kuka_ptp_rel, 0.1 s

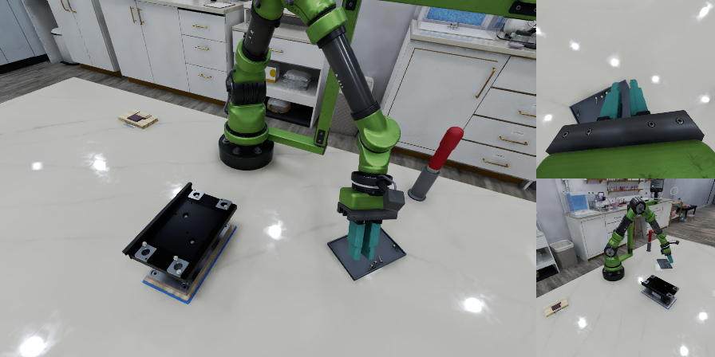R joints -39 28 28 115 -77 39 -105, 268 375 71, 45 19 -88, 52 -85 8, 18. Camera 607 294 500, -70 -25 -67, -38 92 6

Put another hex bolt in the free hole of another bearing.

PTP_REL {A1 1.23, A2 1.39, A3 2.56, A4 -1.78, A5 3.80, A6 1.67, A7 -7.00}
